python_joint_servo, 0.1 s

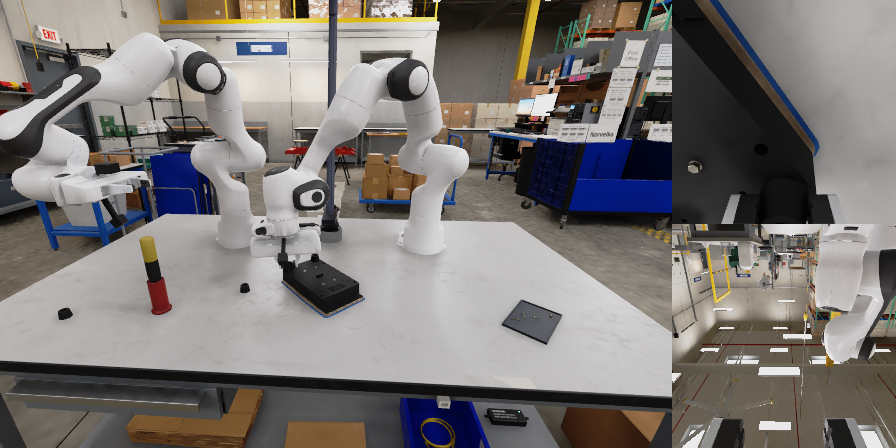R joints 22 23 -64 127 68 129 27, 471 -429 319, 0 100 0, -100 0 0, 43. L joints 44 28 12 125 -10 32 -109, 354 -96 63, -4 5 -100, 13 -99 -6, 25. Camera 1169 94 487, -94 -6 -34, -6 100 1
right.servo_j([0.385, 0.400, -1.109, 2.211, 1.194, 2.249, 0.478])
right.gripper.move(0.043)
left.servo_j([0.773, 0.486, 0.211, 2.184, -0.174, 0.553, -1.900])
left.gripper.move(0.025)

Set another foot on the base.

left.servo_j([0.774, 0.491, 0.210, 2.188, -0.177, 0.543, -1.897])
left.gripper.move(0.000)
